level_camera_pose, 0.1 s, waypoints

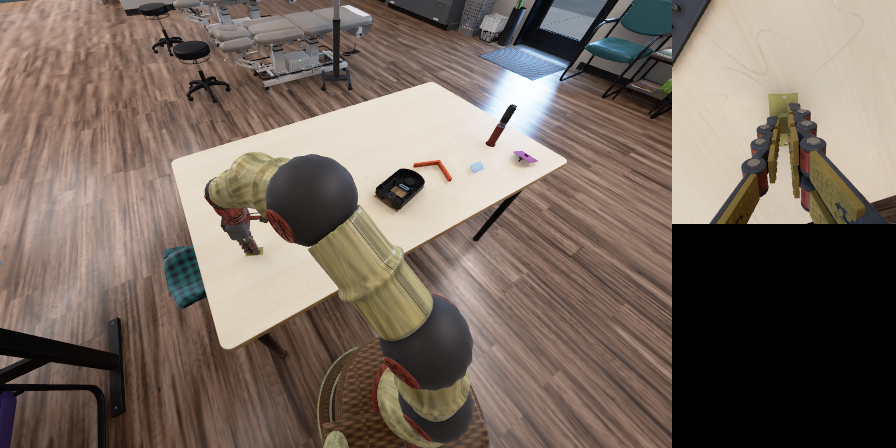R -284 732 431, 0 100 1, 14 1 -99, 7. Base. Camera 793, 0 81 59, 100 0 0
R429683358500600501514501401007 B500500500

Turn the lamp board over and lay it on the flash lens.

R445679367501600501509501400005 B500501500
